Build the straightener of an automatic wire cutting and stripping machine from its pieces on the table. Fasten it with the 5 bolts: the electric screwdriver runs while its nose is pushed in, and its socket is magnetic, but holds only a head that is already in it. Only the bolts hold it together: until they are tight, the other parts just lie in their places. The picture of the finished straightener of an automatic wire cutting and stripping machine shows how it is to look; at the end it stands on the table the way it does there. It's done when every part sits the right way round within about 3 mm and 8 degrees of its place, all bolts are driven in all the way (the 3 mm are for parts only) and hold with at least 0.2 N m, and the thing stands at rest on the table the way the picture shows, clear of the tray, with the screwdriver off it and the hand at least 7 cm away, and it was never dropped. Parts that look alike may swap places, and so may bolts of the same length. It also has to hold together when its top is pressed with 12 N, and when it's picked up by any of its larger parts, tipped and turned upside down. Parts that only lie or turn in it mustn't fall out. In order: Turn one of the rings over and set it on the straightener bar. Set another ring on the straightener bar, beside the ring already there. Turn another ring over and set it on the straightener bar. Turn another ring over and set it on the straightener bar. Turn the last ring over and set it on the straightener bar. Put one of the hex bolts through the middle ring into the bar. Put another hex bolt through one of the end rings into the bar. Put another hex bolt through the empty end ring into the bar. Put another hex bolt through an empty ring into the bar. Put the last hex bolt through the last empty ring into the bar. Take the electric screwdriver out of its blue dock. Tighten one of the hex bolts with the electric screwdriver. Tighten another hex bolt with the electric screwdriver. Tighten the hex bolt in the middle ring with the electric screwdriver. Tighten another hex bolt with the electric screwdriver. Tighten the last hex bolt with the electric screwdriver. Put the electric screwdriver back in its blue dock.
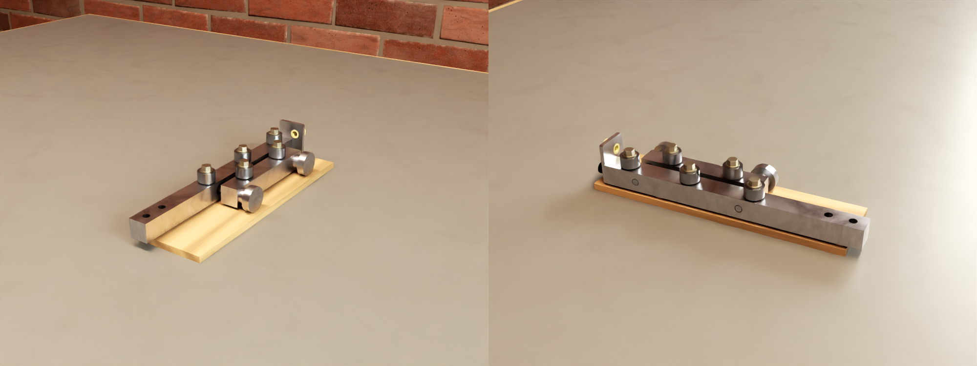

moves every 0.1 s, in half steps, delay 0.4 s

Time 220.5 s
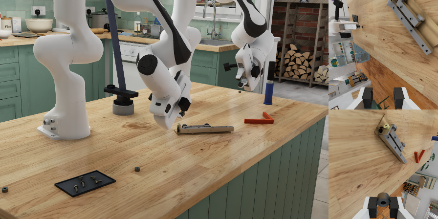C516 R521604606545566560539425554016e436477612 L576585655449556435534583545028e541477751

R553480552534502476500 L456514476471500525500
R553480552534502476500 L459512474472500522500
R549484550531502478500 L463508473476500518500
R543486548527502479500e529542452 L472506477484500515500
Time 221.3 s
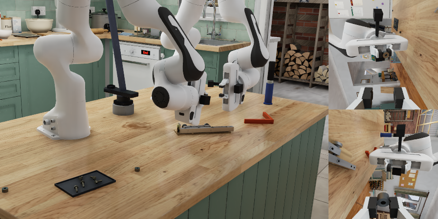C516 R544595630560513579507401511016e448490593 L557592644440504420503600503028e557488738

R507500509
hold
R500500500
hold
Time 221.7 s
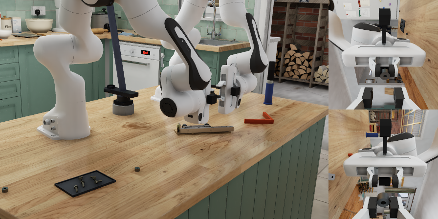C516 R550593636560501580499400501016e452494589 L554592642439500421500600500028e558489736

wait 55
L499500498
L495502497
L490504490
L487502487
L488500484
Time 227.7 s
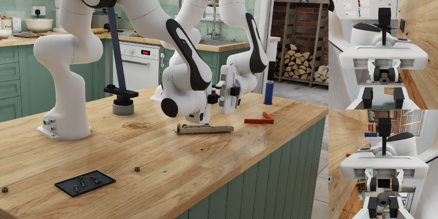C516 R551593638561500580499400501016e453494589 L554592642439500421500600500028e558489736

L490500487
L493502491
hold
L499500498
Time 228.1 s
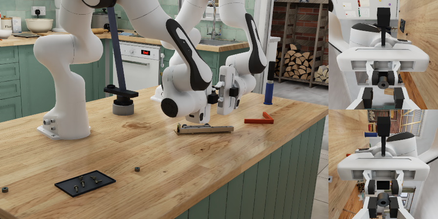C516 R551593638561500580499400501016e453494589 L552593640439500421500600500028e557490735

hold
L499500498500500500484
hold
hold
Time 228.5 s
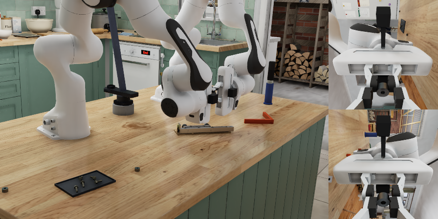C516 R551593638561500580499400501016e453494589 L551593638439500421500600500028e557490734

hold
hold
hold
hold
hold
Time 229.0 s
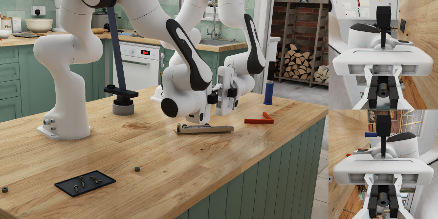C516 R551593637561500579499400501016e453494589 L551593638439500421500600500016e557490734

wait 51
R500500500500500500515
R500500500500500500510
hold
hold
R498500497 L497500500
R491500489 L493504501502504499500
R482500474497500502500 L488506501506510495500
R471502459492500506500 L486508501509516493500
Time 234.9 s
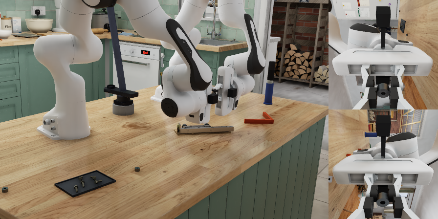C516 R551593638561500580499400501026e453495589 L551593638439500421500600500016e557490734

R461504450486502511504 L484506500511522489500
R454508442480500516500 L483510501513528485500
R450512433475500520500 L481510502516530482500
R445516426470500523500 L478510502515532480500
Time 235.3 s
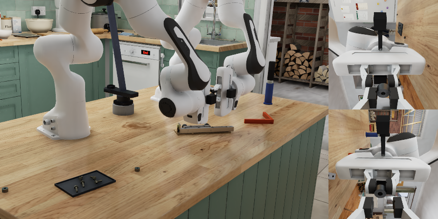C516 R547593632561503579501400503026e450492590 L549594638434505425503600504016e556490734

R442518423468502525500 L480510500514532479500
R440518420468502525500 L481512502512532480500
R440522420468500525500 L481512502512530480500
R442522423468500525500 L480512500510530480500
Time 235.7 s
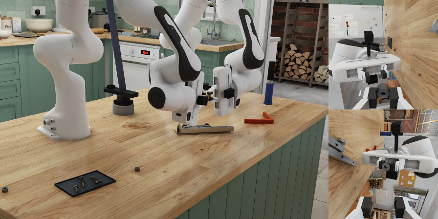C516 R536596619560525576515403520030e442484598 L545596638421520442516598512016e554490733

R442522426468500525500 L480510500508532478500
R442522426467500526500 L481510502508532478500
R442522423468500527500 L482510504507530477500
R445522423470500526500 L481512505504530476500
